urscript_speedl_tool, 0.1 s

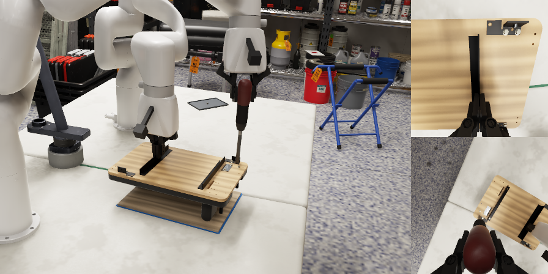R 109 319 1004, 5 97 -23, -99 1 -16, 34. L -97 484 1010, 0 100 1, -93 0 37, 1. Camera 610, 2 40 91, 100 -5 0

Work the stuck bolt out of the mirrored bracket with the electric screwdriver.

speedl(in_tool([0.007, -0.006, 0.012, 0.01, 0.07, 0.02]), a=5) # right
rq_move(115) # right
speedl(in_tool([0.000, 0.000, 0.000, 0.00, 0.00, 0.00]), a=5) # left
rq_move(255) # left
